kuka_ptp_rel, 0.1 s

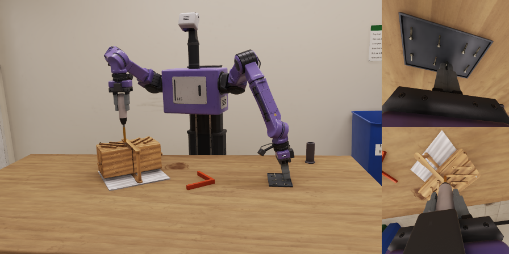R joints 129 24 56 78 -21 -102 58, 560 -141 1082, 0 0 -100, 26 -97 0, 35. L joints 122 20 -31 97 21 -25 69, 389 557 777, -6 18 -98, -95 -32 0, 3. Torso joints 730. Base. Camera 1859 765 1324, -89 -39 -21, -40 92 -4

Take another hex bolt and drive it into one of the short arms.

R: GRIP(1.3)
L: PTP_REL {A1 0.06, A2 -0.16, A3 0.01, A4 0.09, A5 0.04, A6 -0.04, A7 0.09}
L: GRIP(6.6)
